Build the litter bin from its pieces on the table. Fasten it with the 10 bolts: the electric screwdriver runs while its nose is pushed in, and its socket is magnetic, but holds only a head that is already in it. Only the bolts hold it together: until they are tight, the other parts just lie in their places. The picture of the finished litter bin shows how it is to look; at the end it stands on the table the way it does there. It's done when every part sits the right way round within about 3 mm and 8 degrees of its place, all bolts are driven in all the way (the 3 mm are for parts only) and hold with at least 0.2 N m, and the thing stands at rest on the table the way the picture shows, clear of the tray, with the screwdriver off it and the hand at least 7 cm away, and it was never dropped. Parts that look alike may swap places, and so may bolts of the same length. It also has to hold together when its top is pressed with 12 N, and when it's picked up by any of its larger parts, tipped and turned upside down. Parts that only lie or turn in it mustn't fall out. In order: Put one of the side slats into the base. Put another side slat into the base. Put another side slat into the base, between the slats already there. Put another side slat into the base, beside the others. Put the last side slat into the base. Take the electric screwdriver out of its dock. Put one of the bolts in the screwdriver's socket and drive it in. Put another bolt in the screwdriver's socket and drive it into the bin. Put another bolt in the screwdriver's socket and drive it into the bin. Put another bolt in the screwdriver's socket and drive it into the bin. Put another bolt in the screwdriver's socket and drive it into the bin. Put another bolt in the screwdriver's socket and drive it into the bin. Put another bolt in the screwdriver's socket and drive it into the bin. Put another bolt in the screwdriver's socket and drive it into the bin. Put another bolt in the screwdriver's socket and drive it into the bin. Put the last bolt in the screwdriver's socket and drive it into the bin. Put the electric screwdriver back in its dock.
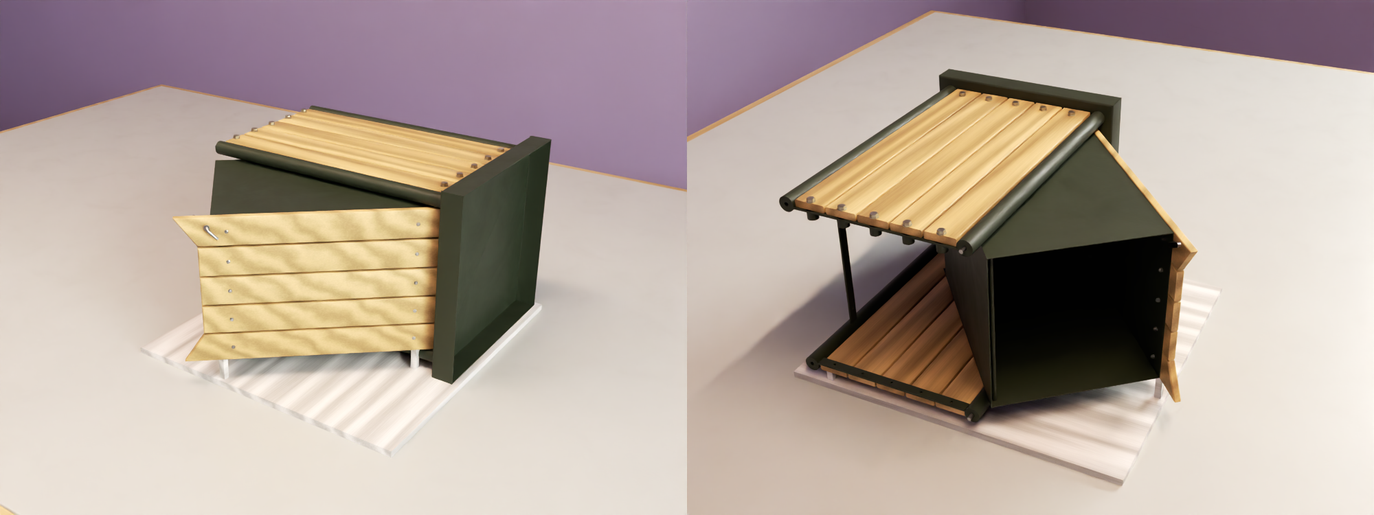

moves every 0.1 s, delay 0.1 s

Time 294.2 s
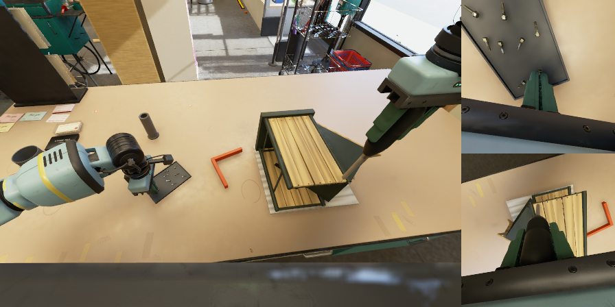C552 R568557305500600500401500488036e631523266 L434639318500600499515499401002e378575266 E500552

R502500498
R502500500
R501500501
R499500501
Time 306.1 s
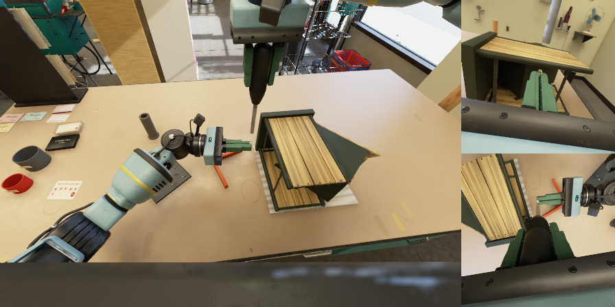C552 R513549334500600500401500488036e579511297 L514598334600500498498500400002e417603270 E500552

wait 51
L500499500500500500508
L500494500
L499488500
L500483500
L501481501
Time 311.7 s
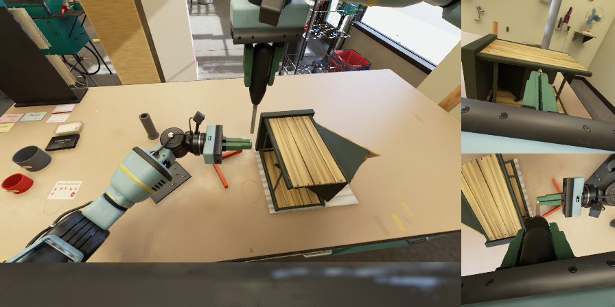C552 R513549334500600500401500488036e579511297 L514594334600500499499500400002e416602271 E500552

L500485501
L499491501
L500493500
L501493500
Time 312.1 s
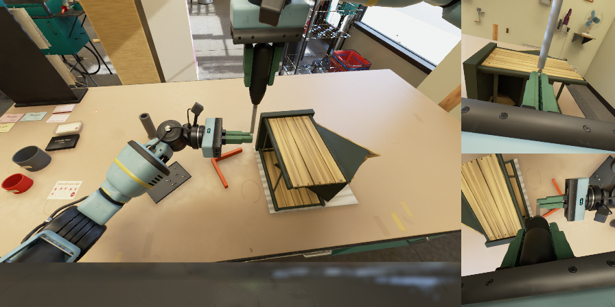C552 R513549334500600500401500488036e579511297 L514589334600500498498500400002e415600273 E500552

L501494500
L501494500
L500494500
L500495500501500499508
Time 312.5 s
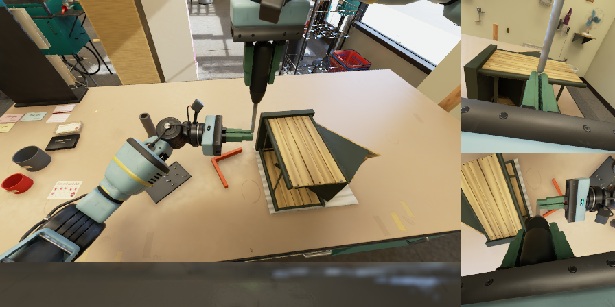C552 R513548334500600500401500488036e578511297 L514587334600501499499500400002e415599274 E500552

hold
hold
hold
L500497499
